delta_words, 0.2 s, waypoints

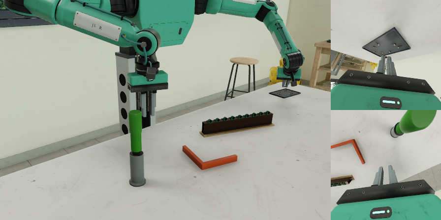R -51 329 823, 0 100 0, -94 0 -34, 15. L 642 442 1508, 17 76 63, -96 0 27, 6. Base. Camera 500, 0 36 93, 100 0 0

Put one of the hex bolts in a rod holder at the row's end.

R right 0 L left 32 up 26 near 33 tipnear 5 ccw 3 tipleft 2 close 6 B500500500
